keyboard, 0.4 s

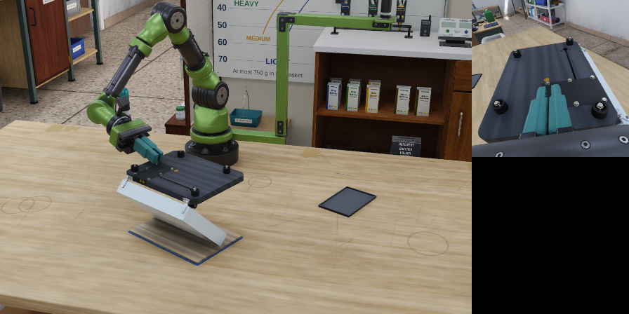R -204 647 1492, 71 33 -62, -65 -4 -76, 6. Camera 840, 0 40 92, 100 1 0

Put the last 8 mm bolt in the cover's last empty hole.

> d3 r3 w3 x6
